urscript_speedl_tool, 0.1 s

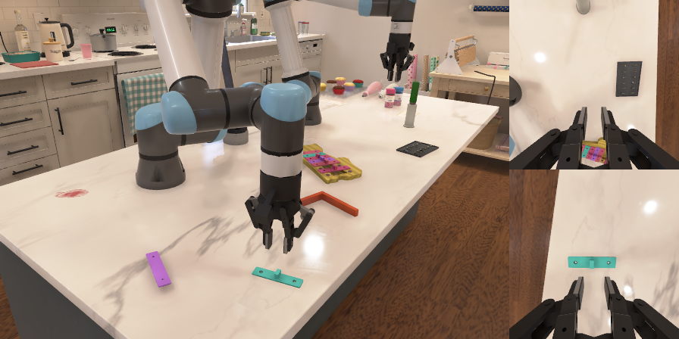R 50 429 656, 0 100 1, -92 -1 39, 31. L 530 256 1515, 0 100 0, 66 0 -75, 21. Camera 516, 0 39 92, 100 -1 0

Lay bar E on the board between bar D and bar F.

speedl(in_tool([0.017, -0.002, 0.118, 0.01, 0.00, 0.03]), a=5) # right
rq_move(172) # right
speedl(in_tool([-0.001, 0.001, 0.000, 0.00, 0.00, 0.00]), a=5) # left
rq_move(192) # left
